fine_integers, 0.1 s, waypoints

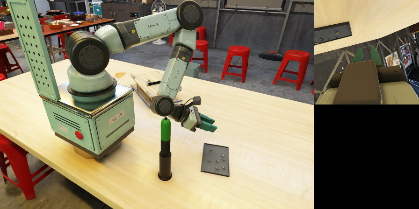R 244 -385 82, 55 -69 -47, 82 56 13, 27. Camera -430 -567 579, 72 46 -51, 54 -84 -1
24401,-38476,8242,10445,18101,-4568,2678

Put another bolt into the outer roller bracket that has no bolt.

22154,-39376,7086,10195,17795,-5431,2679
